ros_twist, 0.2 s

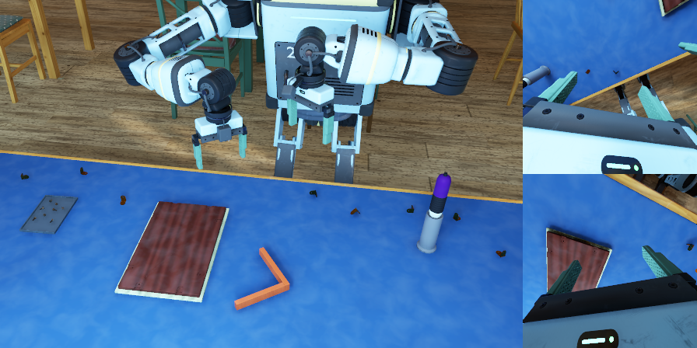R 400 -230 147, 0 0 -100, -57 82 0, 110. L 408 -3 261, 1 4 -100, -67 -74 -4, 110. Base. Camera 1452 56 878, -80 -14 -59, -17 99 0

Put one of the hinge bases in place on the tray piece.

right_twist: {linear: {x: 0.000, y: 0.000, z: 0.000}, angular: {x: 0.00, y: 0.00, z: 0.00}}
right_gripper: {position: 0.110}
left_twist: {linear: {x: -0.075, y: 0.030, z: -0.160}, angular: {x: 0.01, y: 0.05, z: -1.28}}
left_gripper: {position: 0.110}
cmd_vel: {linear: {x: 0.000, y: 0.000}, angular: {z: 0.00}}
